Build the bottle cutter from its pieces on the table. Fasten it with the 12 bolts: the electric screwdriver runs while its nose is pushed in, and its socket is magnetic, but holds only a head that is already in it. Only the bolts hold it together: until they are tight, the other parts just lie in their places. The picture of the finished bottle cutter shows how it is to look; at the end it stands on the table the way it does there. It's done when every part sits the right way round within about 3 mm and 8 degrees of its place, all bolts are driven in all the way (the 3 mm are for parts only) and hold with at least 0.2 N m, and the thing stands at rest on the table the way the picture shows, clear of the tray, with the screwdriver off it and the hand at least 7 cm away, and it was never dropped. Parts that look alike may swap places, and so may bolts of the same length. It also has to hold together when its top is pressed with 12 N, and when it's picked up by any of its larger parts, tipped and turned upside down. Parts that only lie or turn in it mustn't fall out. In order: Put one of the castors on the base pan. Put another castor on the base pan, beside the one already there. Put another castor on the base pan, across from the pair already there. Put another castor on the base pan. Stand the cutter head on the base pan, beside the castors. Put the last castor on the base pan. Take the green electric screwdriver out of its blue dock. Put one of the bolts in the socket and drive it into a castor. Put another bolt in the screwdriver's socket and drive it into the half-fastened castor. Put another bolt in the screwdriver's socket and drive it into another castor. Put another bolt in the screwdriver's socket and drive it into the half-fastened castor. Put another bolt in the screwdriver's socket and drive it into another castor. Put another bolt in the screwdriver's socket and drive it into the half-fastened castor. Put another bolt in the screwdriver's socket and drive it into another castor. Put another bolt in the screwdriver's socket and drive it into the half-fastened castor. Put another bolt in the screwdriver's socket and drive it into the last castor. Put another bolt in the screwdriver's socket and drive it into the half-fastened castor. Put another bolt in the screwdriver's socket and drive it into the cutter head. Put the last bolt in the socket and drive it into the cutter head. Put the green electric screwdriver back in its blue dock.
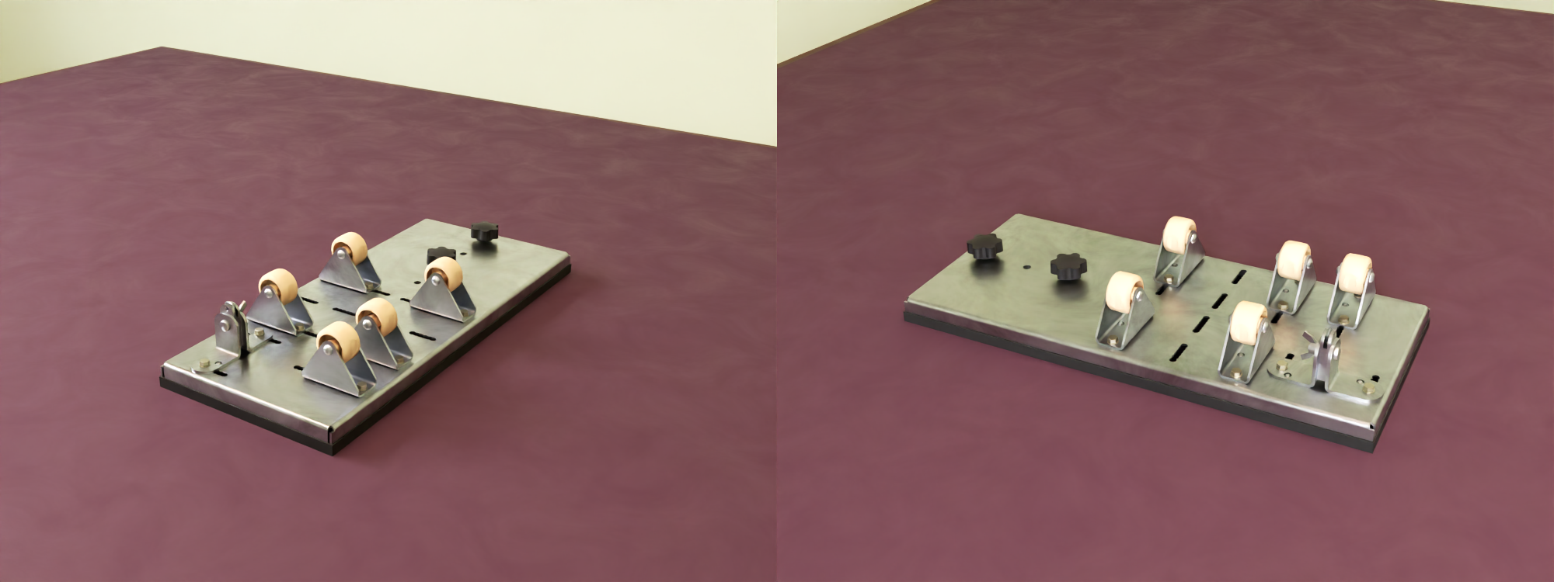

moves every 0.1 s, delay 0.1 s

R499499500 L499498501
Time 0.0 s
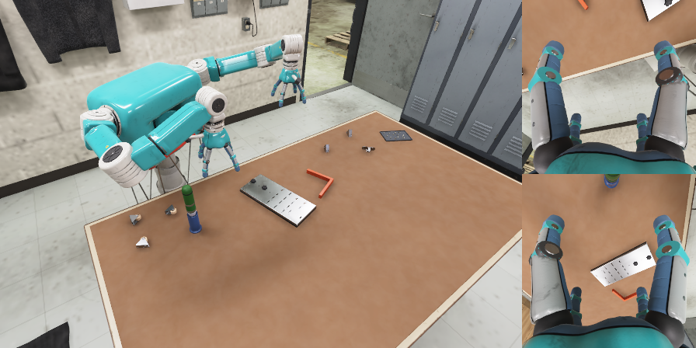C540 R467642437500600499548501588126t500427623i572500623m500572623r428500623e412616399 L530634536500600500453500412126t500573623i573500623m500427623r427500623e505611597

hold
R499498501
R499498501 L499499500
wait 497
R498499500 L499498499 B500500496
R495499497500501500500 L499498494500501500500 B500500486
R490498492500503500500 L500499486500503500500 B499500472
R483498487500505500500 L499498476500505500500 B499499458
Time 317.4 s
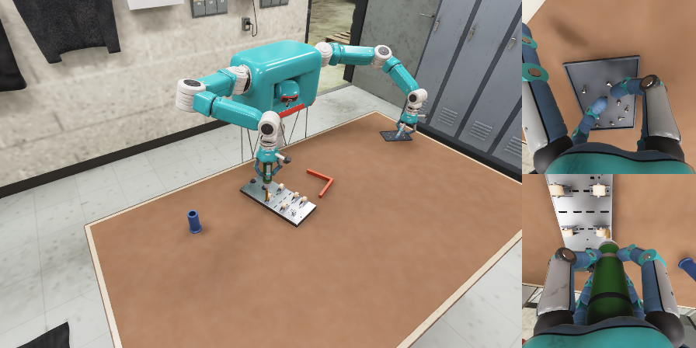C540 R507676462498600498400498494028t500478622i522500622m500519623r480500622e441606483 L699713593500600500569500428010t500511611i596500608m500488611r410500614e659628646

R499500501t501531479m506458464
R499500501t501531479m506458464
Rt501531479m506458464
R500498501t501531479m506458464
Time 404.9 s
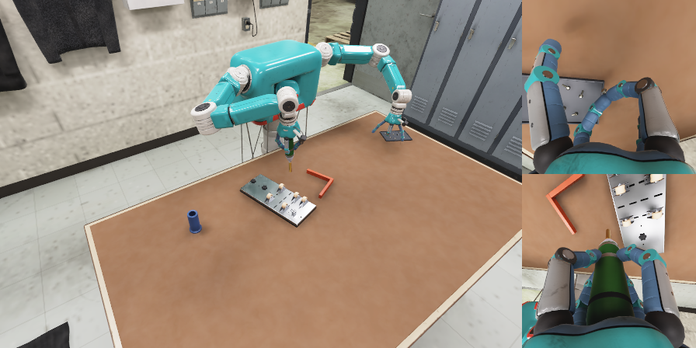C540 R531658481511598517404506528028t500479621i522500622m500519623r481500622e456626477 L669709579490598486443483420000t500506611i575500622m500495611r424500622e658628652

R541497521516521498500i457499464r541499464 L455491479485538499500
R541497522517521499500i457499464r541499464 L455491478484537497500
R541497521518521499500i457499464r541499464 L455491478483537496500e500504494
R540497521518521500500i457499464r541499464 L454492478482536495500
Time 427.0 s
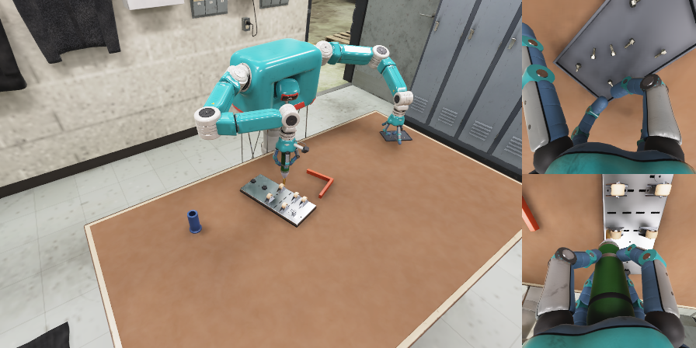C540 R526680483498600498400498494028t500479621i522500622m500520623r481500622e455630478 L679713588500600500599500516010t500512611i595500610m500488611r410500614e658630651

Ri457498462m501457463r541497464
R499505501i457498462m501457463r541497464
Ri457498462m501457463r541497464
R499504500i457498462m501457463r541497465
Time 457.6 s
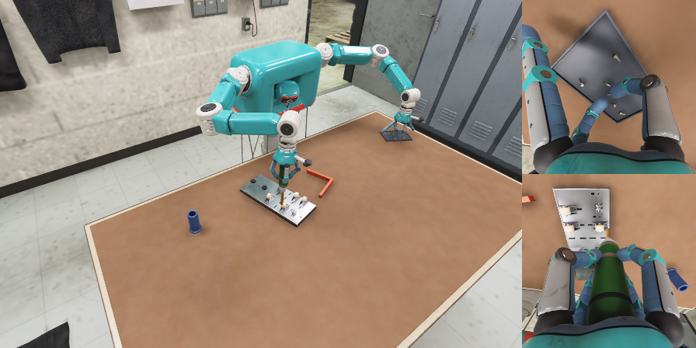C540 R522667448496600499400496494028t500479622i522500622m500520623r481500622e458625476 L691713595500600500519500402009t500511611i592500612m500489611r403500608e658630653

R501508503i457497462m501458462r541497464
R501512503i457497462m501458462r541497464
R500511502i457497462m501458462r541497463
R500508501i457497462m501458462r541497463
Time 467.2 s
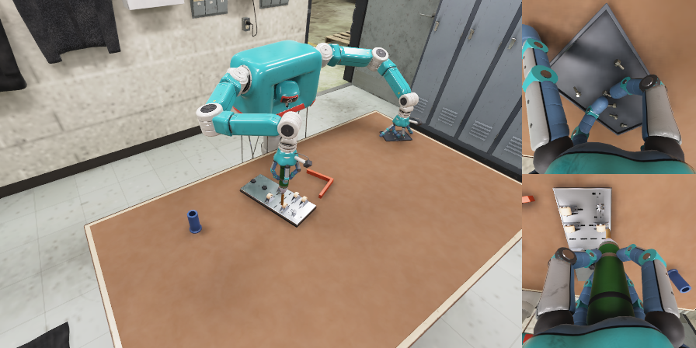C540 R522668448496600499400496494028t500479622i522500622m500520623r481500622e458626476 L691719595500600500520500402009t500511611i592500612m500489610r403500608e658633652

R500494501t500531479i457496462m501458463r541496464 Lm500504501
Ri457496462m501458463r541496464 Lt500496501m500504501
Ri457496462m501458463r541496464 Lt500496501m500504501
Ri457496462m501458463r541496464 Lt500501500m500501500
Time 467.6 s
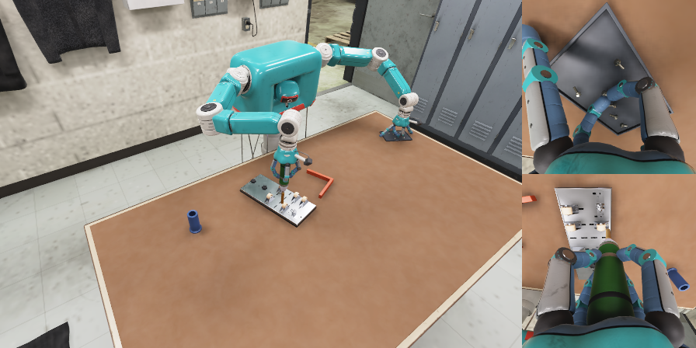C540 R523667449496600499400496494028t500478622i522500622m500520623r481500622e459625476 L690719595500600500520500402000t500506610i592500612m500493610r403500608e658633652

Ri457496462m501458463r541496464 Lt500499497i503500498m500504496r503500502
Ri457496462m501458463r541496464 Lt500498497i501500499m500505495r505500504
Ri457496462m501458463r541496464 Lt500496498i499500500m500505497r505500504
R499497501i457496462m501458463r541496464 Li498500502r504500503
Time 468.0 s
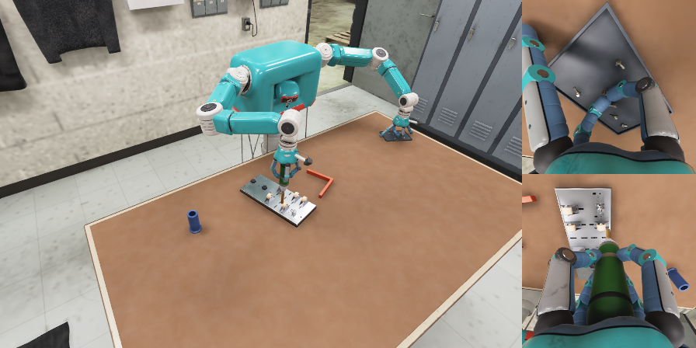C540 R523667449496600499400496494028t500478622i522500622m500520623r481500622e459625476 L690719596500600500520500402000t500506610i593500611m500494610r406500610e658633652

Ri457496462m501458463r541496464 Li495500504m500506497r505500504
Ri457496462m501458463r541496464 Lt500496498i495500504m500507496r505500504
Ri457496462m501458463r541496464 Li495500504r505500504
Ri457496462m501458463r541496464 Li496500503r506500504
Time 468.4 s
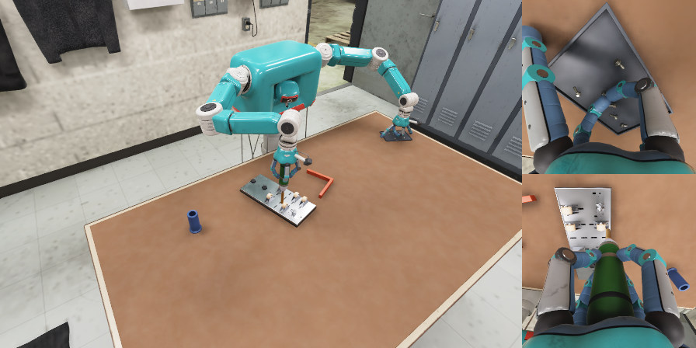C540 R522667449496600499400496494028t500478622i522500622m500520623r481500622e458625476 L690719595500600500520500402000t500505610i590500614m500494610r411500614e658633652

Ri457496462m501458463r541496464 L499500501t500495496m500508494
Ri457496462m501458463r541496464 L499497501m500509493
Ri457496462m501458463r541496464 L499492501t500494496m500510493r506500504
Ri457496462m501458463r541496464 L499487501i496500502
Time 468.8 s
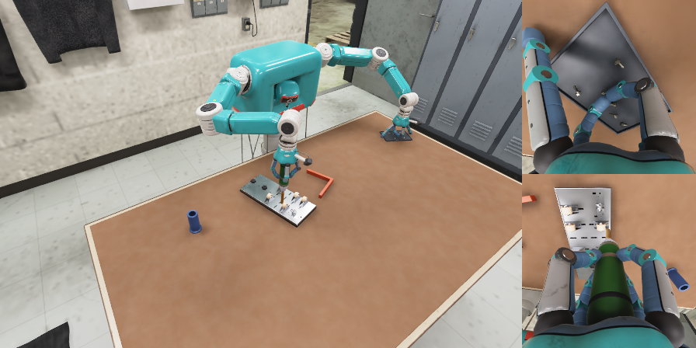C540 R522667449496600499400496494028t500478622i522500622m500520623r481500622e458625476 L690719596500600500520500402000t500505610i588500615m500494611r414500616e658633652

Ri457496462m501458463r541496464 L500484501i497500502r506500503
Ri457496462m501458463r541496464 L500486501i497500502
Ri457496462m501458463r541496464 L499489501i495500503r504500502
Ri457496462m501458463r541496464 L500492501i497500502r505500502
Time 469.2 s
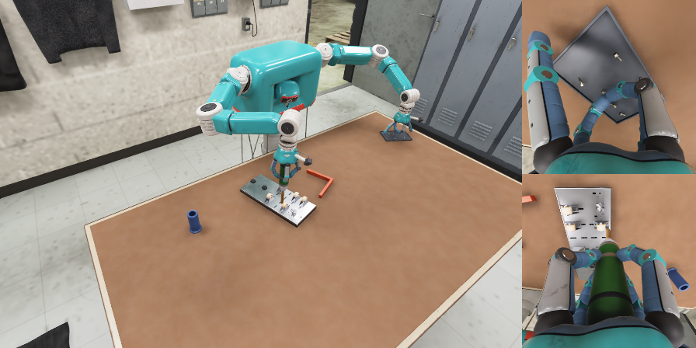C540 R522667449496600499400496494028t500478622i522500622m500520623r481500622e458625476 L690714596500600500520500402000t500505611i584500618m500494611r420500620e658630654

Ri457496462m501458463r541496464 L500494501
Ri457496462m501458463r541496464 Li499500501
Ri457496462m501458463r541496463
Ri457496462m501458463r541496463 Li501500499
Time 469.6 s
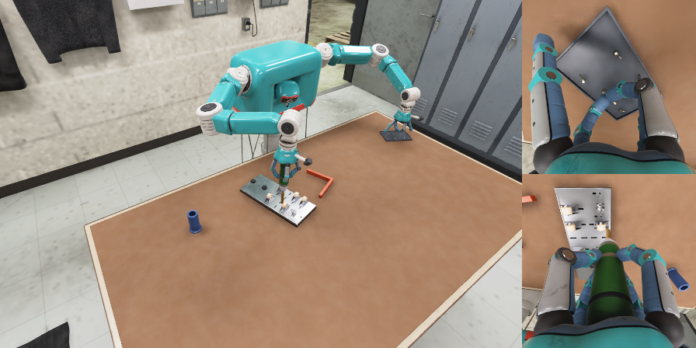C540 R522667449496600499400496494028t500478622i522500622m500520623r481500622e458625476 L690712596499600500520500402000t500505611i582500619m500494611r425500622e658629654

Ri457496462m501458463r541496463 Li503500498
Ri457496462m501458463r541496463
Ri457496462m501458463r541496463
Ri457496463m501458464r541496464
Ri457496463m501458464r541496464
Ri457496462m501458463r541496464
Ri457496462m501458464r541496464
Ri457496462m501458464r541496464
R500494501501501500500i457496462m501458463r541496463 L497497499499503500500
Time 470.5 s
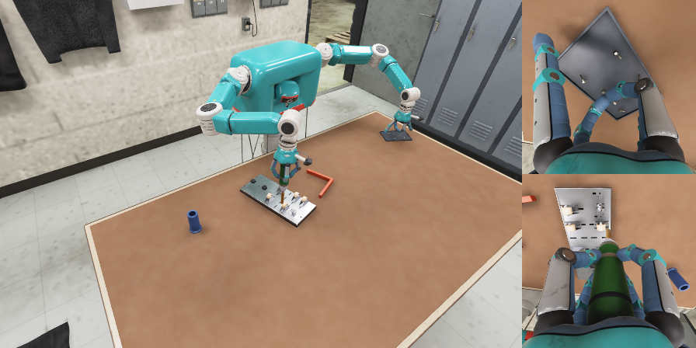C540 R522667449496600499400496494028t500478622i522500622m500520623r481500622e458625476 L690712596499600500520500402000t500505611i583500619m500494611r425500622e658629654

R499485501502505499500i457496462m501458463r541496463 L490496495498509501500
R501478503504509497500i457496462m501458463r541496463 L481495490496517502500
R507476509507513495500i457496463m501458464r541496464 L472494485493526503500
R516480517510517494500i457496463m501458464r541496464 L465493481491532503500
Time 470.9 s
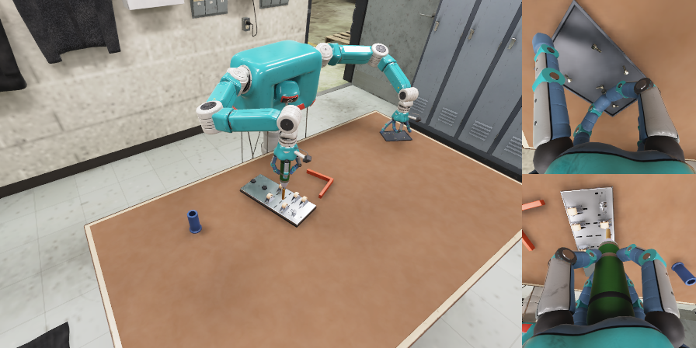C540 R523661449499600504400499503028t500478622i522500622m500520623r481500622e459623476 L685711592497600496502496400000t500505611i583500619m500494611r425500622e658629655

R525488525511519494500i457496462m501458464r541496464 L461493479490536503500
R531495531512519495500i457496462m501458464r541496464 L459492478489538502500e500497501
R534498534513519496500i457496462m501458464r541496464e515506499 L458491477487538500500
R534498534514520497500i457496462m501458463r541496464 L459491477486538499500
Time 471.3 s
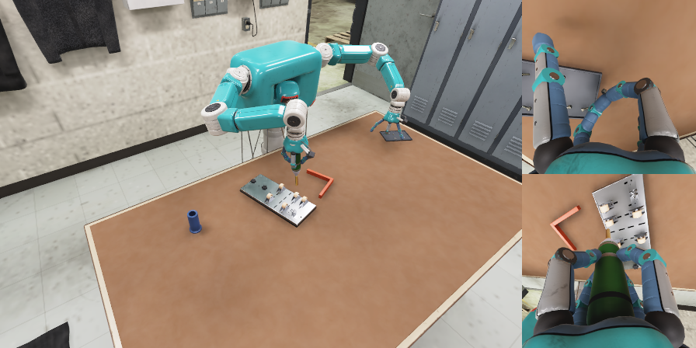C540 R535658461511598519405504531028t500478622i522500622m500520623r481500622e463625476 L667709582488598484450480416000t500505611i583500619m500494611r425500622e657628656

R533497534514520497500i457496462m501458463r541496463 L459493478486537498500
R533498534515519498500i457496463m501458464r541496464 L458495478485537497500
R533496533515518499500i457496463m501458464r541496464 L459492477484537496500
R533497534516518500500i457496463m501458464r541496464 L458492477484536495500
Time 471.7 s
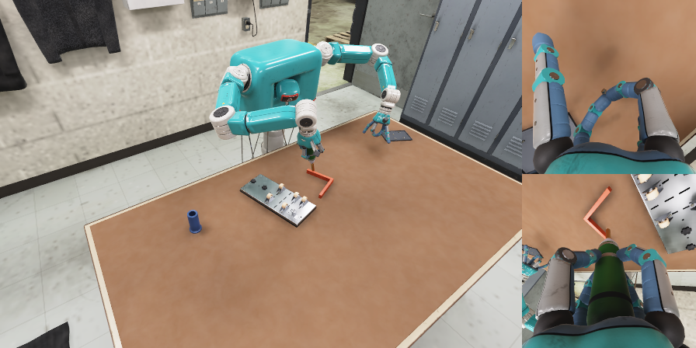C540 R550658476522591535418497557028t500478622i522500622m500520623r481500622e470628475 L649706572480594472413469461000t500505611i583500619m500494611r425500622e657629655

R533497534516518500500i457496462m501458464r541496464 L458492477483535494500
R533498533517518501500i457496462m501458464r541496464 L458492478481535492500
R533498534518517502500i457496463m501458464r541496464 L458492478480535491500
R533498534518516502500i457496463m501458464r541496464 L459492478480533491500
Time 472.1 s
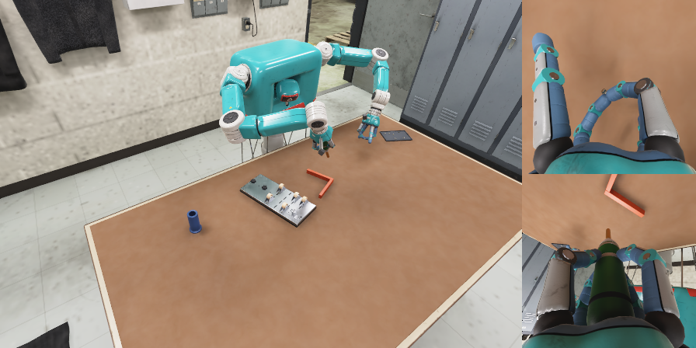C540 R565658490532581549436480574028t500478622i522500622m500519623r481500622e478633476 L631703561471587461404477519000t500505611i583500619m500494611r425500622e658634651

R532498531517514502500i457496463m501458464r541496464 L460492478481531490500
R528499528516512503500i457496462m501458464r541496464 L464493481482527490500
R522498523513510503500i457496463m501458464r541496464 L472494485485521492500
R516497518509508502500i457496463m501458464r541496464 L479495490488516494500
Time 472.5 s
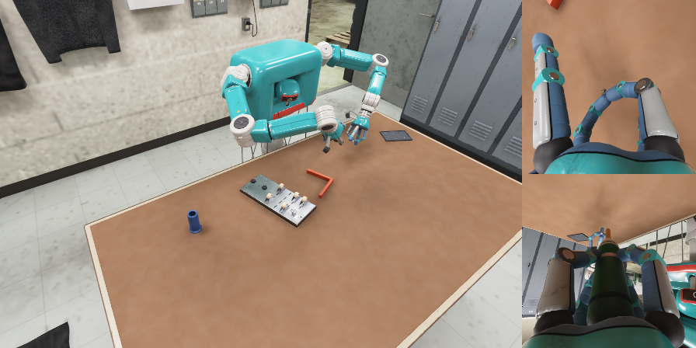C540 R579659503540569561453458578028t500478622i522500622m500519623r481500622e487639478 L615701552464580452421501561000t500505611i583500619m500494611r425500622e657639645

R510496512506505501500i457496463m501458464r541496464 L486496493492510496500
R506497507504503500500i457496463m501458464r541496464 L491498496495506497500m500510492
R504498504503501500500i457496463m501458464r541496464 L494498498497504498500
Ri457496463m501458464r541496464 L496498499
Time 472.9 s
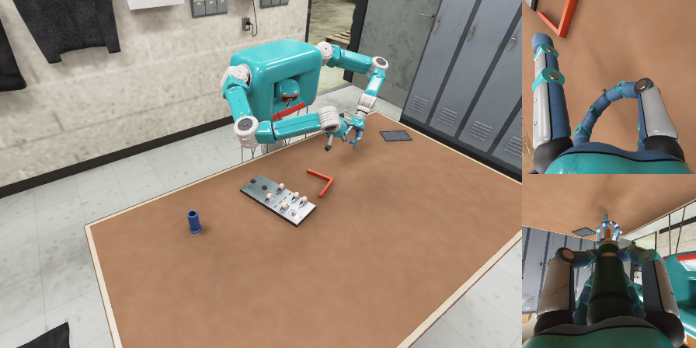C540 R584658508543564564459451577028t500478622i522500622m500519623r481500622e490641479 L609700549462577448431513571000t500505611i583500619m500494611r425500622e657642642

R500497502i457496463m501458464r541496464
Ri457496463m501458464r541496464
R499497501500501500500i457496463m501458464r541496464
Ri457496463m501458464r541496464
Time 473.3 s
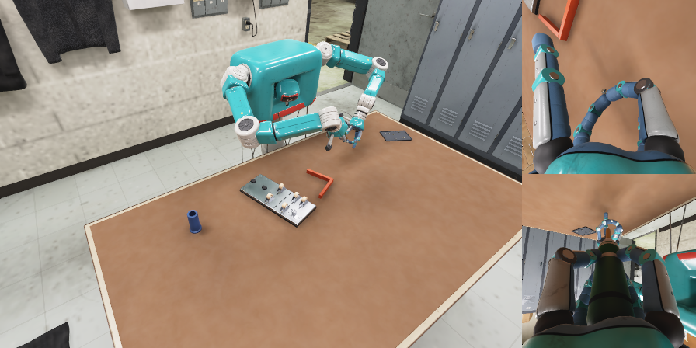C540 R584658508543564564459450577028t500478622i522500622m500519623r481500622e491641480 L609700549461576448431514571000t500505611i583500619m500494611r425500622e656642641

Ri457496463m501458464r541496464
Ri457496463m501458464r541496464
Ri457496463m501458464r541496464
Ri457496463m501458464r541496464
Ri457496463m501459464r541496464
Ri457496463m501459464r541496464
Ri457496463m501459464r541496464
Ri457496463m501459464r541496464
Ri457496463m501459464r541496464
Ri457496463m501459464r541496464
Ri457496463m501459464r541496464
Ri457496463m501459464r541496464
Ri457496463m501459464r541496464
Ri457496463m501459464r541496464
Ri457496463m501459464r541496464 L497494497t500495496
R499497501501502502500i457496463m501459464r541496464 L494488490
R499497501502503503500i457496463m501459464r541496464 L492482483
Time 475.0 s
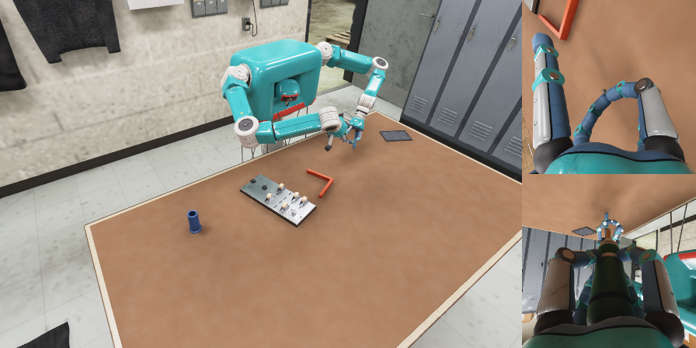C540 R584658508543564564460450577028t500478622i522500622m500519623r481500622e491641480 L608699548461576448431513571000t500505611i583500619m500494611r425500622e656642641

R499497500502504503500i457496463m501459464r541496464 L491479478
R499497500502503503500i457496462m501459464r541496464 L490479477
R499497501502502503500i457496463m501459464r541496464 L490480478
R499497501501502502500i457496463m501459464r541496464 L492483483
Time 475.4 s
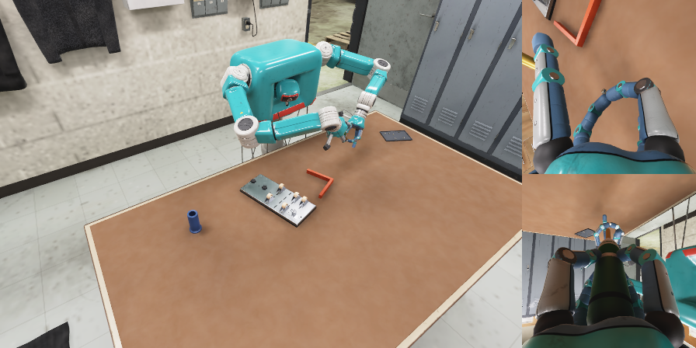C540 R584658508544564563466446577028t500478622i522500622m500519623r481500622e490641479 L605692539461576448431513571000t500505611i583500619m500494611r425500622e656641632

R499498501501502501500i457496462m501459464r541496464 L494488489
Ri457496462m501459464r541496464 L495492493
Ri457496462m501459464r541496464 L497495496
Ri457496462m501459464r541496464
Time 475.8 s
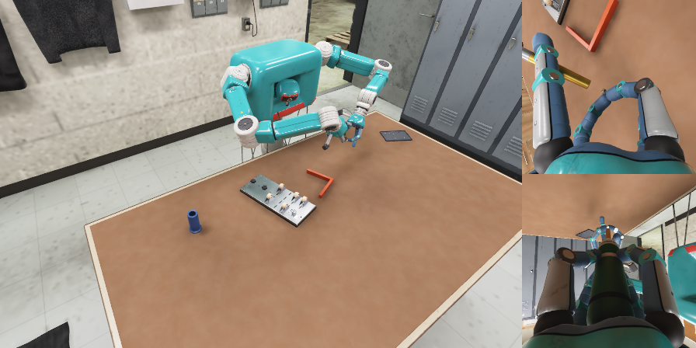C540 R584658508544564563469444577028t500478622i522500622m500519623r481500622e490640479 L602687533461576448431514571000t500505611i583500619m500494611r425500622e655640625

Ri457496463m501459465r541496465
Ri457496463m501459465r541496465 L499498501
Ri457496462m501459464r541496464
Ri457496462m501459464r541496464
Ri457496462m501459464r541496464
Ri457496463m501459465r541496465
Ri457496463m501459465r541496465
Ri457496463m501459465r541496465
Ri457496462m501459464r541496464
Ri457496462m501459464r541496464
Ri457496463m501459465r541496465
Ri457496463m501459465r541496465
Ri457496463m501459465r541496465
Ri457496462m501459464r541496464
Ri457496462m501459464r541496464
Ri457496463m501459465r541496465
Ri457496463m501459465r541495465
Ri457496463m501459465r541495465
Ri457496463m501459465r541495465
Ri457496463m501459465r541495465
Ri457496463m501459465r541495465
Ri457496463m501459465r541495465
Ri457496463m501459465r541495465
Ri457496463m501459465r541495465
Ri457496463m501459465r541495465
Ri457496463m501459465r541495465 L499497500
Ri457496463m501459465r541495465 L497494499
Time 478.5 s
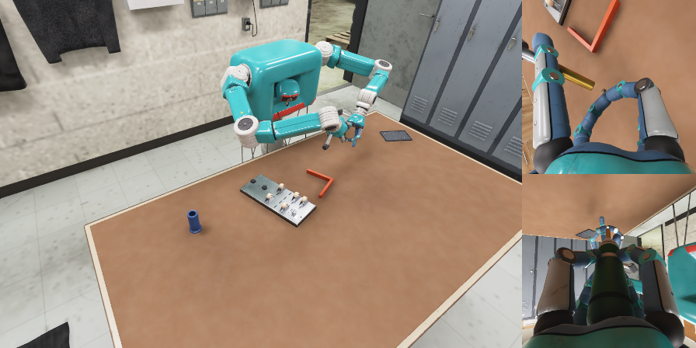C540 R584658508544564564469444577028t500478622i522500622m500519623r481500622e490640479 L602686533461576448431514571000t500505611i583500619m500494611r425500622e655639625

Ri457496463m501459465r541495465 L496493498
Ri457496463m501459465r541495465 L497493499
Ri457496463m501459465r541495465 L498495499
Ri457496462m501459465r541495464 L498497500
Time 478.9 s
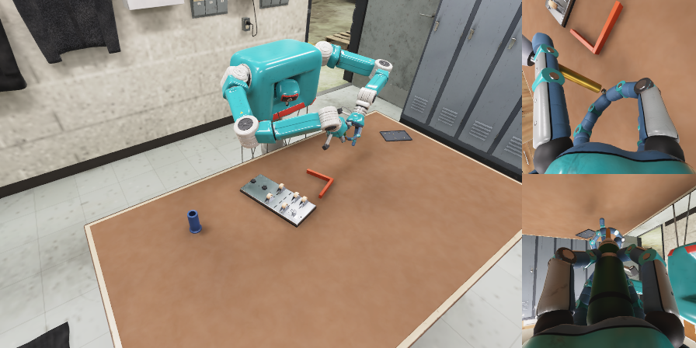C540 R584658508544564564469444577028t500478622i522500622m500519623r481500622e490640479 L601684532461576448431514571000t500505611i583500619m500494611r425500622e655639624

Ri457496462m501459465r541495464 L498497500
Ri457496463m501459465r541495465
Ri457496463m501459465r541495465 L499498500
Ri457496462m501459465r541495464 L499498499
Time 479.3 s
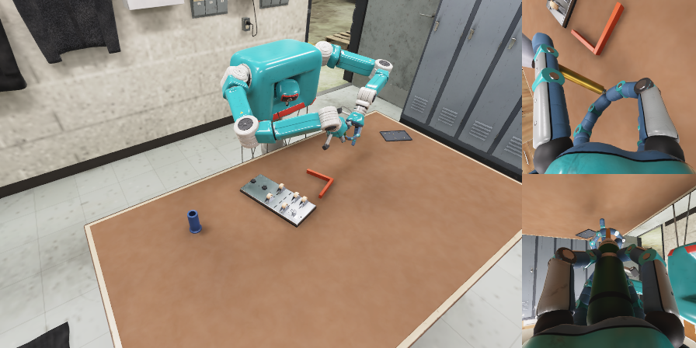C540 R584658508544564564469444577028t500478622i522500622m500519623r481500622e490640479 L600683531461576448431514571000t500505611i583500619m500494611r425500622e655638623

Ri457496462m501459465r541495464
Ri457496462m501459465r541495464 L500498500
Ri457496462m501459465r541495464
Ri457496462m501459465r541495464
Ri457496462m501459465r541495464 L499498500
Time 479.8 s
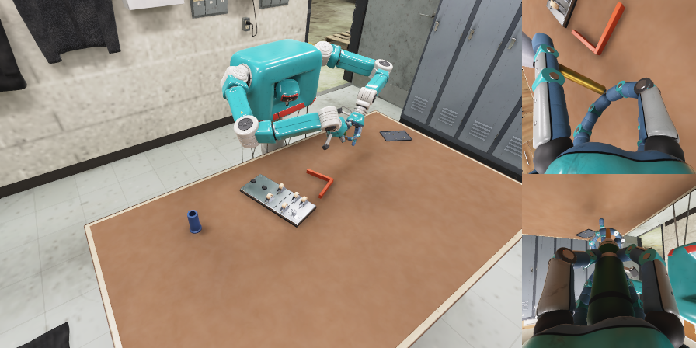C540 R584658508544564564469444577028t500478622i522500622m500519623r481500622e490640479 L601683531461576448431514571000t500505611i583500619m500494611r425500622e655638623

Ri457496462m501459465r541495464
Ri457496463m501459465r541495465
Ri457495462m501459465r541495464 L499498501
Ri457495462m501459465r541495464
Ri457495462m501459465r541495464
Ri457495462m501459465r541495464
Ri457495462m501459465r541495464
Ri457495462m501459465r541495464
Ri457495462m501459465r541495464
Ri457495462m501459465r541495464
Ri457495463m501459466r541495465
Ri457495463m501459466r541495465
Ri457495462m501459465r541495464
Ri457495462m501459465r541495464
Ri457495462m501459465r541495464
Ri457495463m501459466r541495465
Ri457495463m501459466r541495465
Ri457495463m501459466r541495465
Ri457495462m501459465r541495464
Ri457495462m501459465r541495464
Ri457495463m501459466r541495465
Ri457495463m501459466r541495465
Ri457495463m501459466r541495465
Ri457495462m501459465r541495464
Ri457495462m501459465r541495464
Ri457495463m501459466r541495465
Ri457495463m501459466r541495465
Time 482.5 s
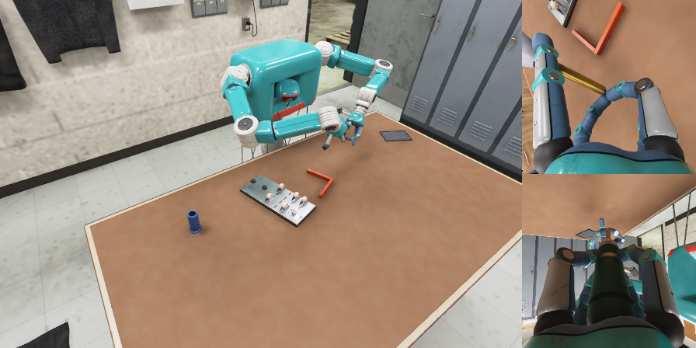C540 R584658508544564564469444577028t500478622i522500622m500519623r481500622e490640479 L601683531461576448431514571000t500505611i583500619m500494611r425500622e655638622

Ri457495463m501459466r541495465
Rt500531478i457495462m501459465r541495464
Ri457495462m501459465r541495464
Ri457495463m501459466r541495465
Rt500531479i457495463m501459466r541495465
Ri457495463m501459466r541495465 Lm500510491
Ri457495463m501459466r541495465
Ri457495463m501459466r541495465
Ri457495463m501459466r541495465
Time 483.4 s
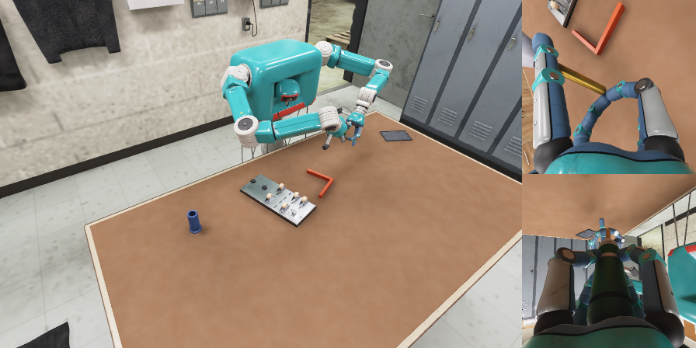C540 R584658508544564564469444577028t500479622i522500622m500520623r481500622e490640479 L601683531461576448431514571000t500505611i583500619m500494611r425500622e655638622

Ri457495463m501459466r541495465
Ri457495463m501459466r541495465
Ri457495463m501459466r541495465
Ri457495463m501459466r541495465
Ri457495463m501459466r541495465
Ri457495463m501459466r541495465 L499498500500499500500
Ri457495463m501459466r541495465 L498497500501498501500
Ri457495463m501459466r541495465 L498497500501498501500
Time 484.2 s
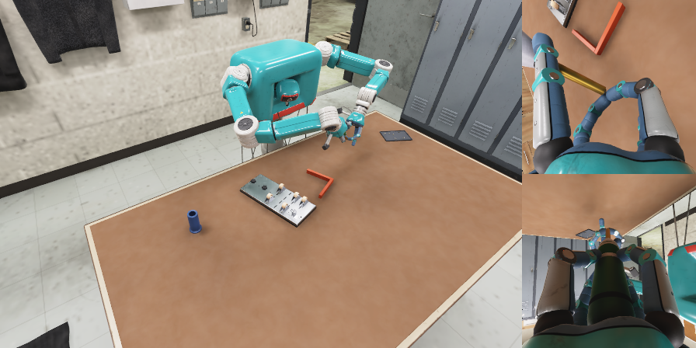C540 R584658508544564564469444577028t500479622i522500622m500520623r481500622e490640479 L601683531462576448431513571000t500505611i583500619m500494611r425500622e655638622

Ri457495463m501459466r541495465 L498497500501498501500
R500498502500500501500i457495463m501459466r541495465 L499497500
Ri457495463m501459466r541495465 L499498499500500500500t500496497i499500500m500507494
R499498502500500500500i457495463m501459466r541495465 L500498499498504498500t500499499i501500500m500502498
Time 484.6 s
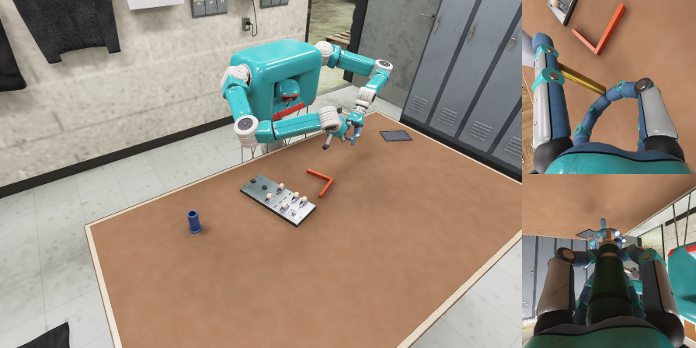C540 R584658508544564563470444577028t500478622i522500622m500519623r481500622e490640479 L600683531462577449429512570000t500505611i583500619m500494611r425500622e655638622

Ri457495463m501459466r541495465 L500498500496507495500t500501500m500499500
Ri457495463m501459466r541495465 L500499501497506496500t500503500i502500499m500498500
Ri457495462m501459466r541495465 L500500502498503498500t500504500m500496500
R497495497i457495462m501459466r541495465 L503504506t500505500i501500499m500495500r499500499
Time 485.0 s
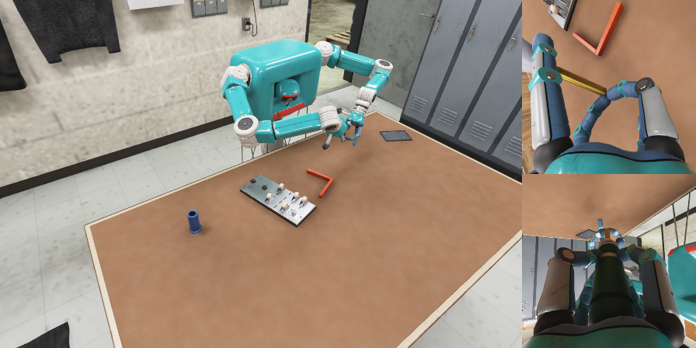C540 R584658508544564563470444577028t500479622i522500622m500520623r481500622e490640479 L600683530461576448435518574000t500507611i583500619m500493611r425500622e655638622

R495491494i457495463m501459466r541495465 L505509512501499500500i506500496r490500495
R493489493i457495463m501459466r541495465 L506513517i509500493r488500494
R492491493498499499500i457495463m501459466r541495465 L507516522501499501500i510500492r485500491e504503521
R489494490495496498500i457495463m501459466r541495465 L510521529501498501500i507500494r490500493
